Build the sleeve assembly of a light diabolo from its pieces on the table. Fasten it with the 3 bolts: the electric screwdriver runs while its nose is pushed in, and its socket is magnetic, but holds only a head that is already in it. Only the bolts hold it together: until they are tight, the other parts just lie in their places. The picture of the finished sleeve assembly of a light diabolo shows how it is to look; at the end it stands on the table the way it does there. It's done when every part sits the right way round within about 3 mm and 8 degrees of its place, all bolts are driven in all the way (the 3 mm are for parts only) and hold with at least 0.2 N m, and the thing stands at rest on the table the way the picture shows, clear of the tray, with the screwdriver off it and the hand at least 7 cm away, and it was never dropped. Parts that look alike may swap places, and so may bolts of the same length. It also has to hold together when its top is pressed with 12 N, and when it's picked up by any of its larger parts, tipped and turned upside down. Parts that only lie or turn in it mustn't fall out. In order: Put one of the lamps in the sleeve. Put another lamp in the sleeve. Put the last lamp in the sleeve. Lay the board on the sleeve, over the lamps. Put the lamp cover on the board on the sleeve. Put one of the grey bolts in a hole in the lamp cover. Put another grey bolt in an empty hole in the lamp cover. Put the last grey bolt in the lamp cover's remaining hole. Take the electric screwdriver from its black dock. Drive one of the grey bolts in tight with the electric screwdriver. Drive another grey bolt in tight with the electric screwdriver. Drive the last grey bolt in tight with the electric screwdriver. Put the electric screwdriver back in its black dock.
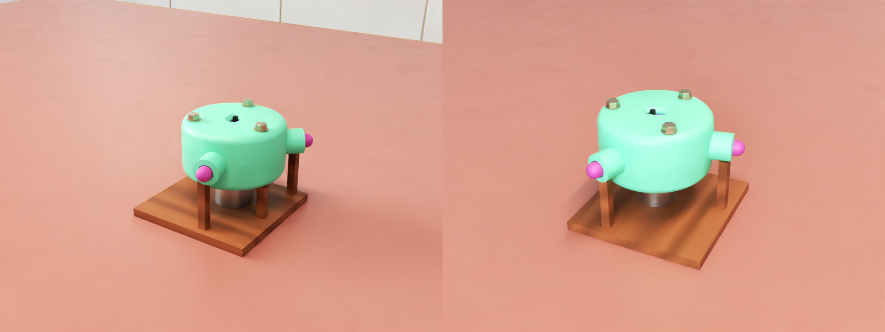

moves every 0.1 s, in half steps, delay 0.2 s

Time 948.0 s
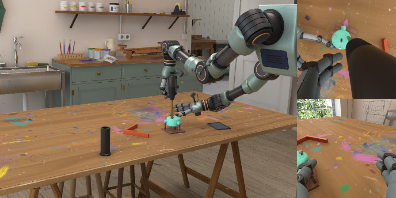C513 R536627737404528508506494600120t500431646i512568647m488568647e639561691 L525598710499600501430500429015t500516645i512485647m488485647e564558641

hold
R507506494505500498500t500497499
Re504506495
hold
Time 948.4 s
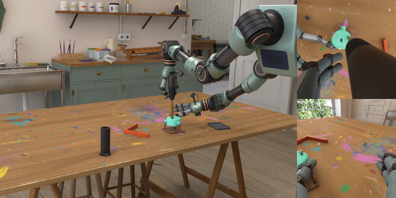C513 R536627737404528508506494600120t500431646i512568647m488568647e638559693 L525598710499600501430500429015t500516645i512485647m488485647e564558641

Rt500498499
hold
hold
hold
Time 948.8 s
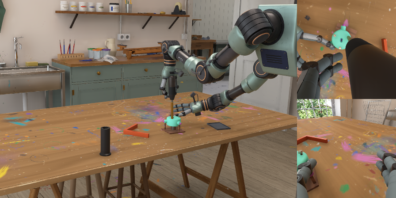C513 R536627737405529508507494600120t500431645i512568647m488568647e638559692 L525598710499600501430501429015t500516645i512485647m488485647e564558641

hold
hold
hold
hold
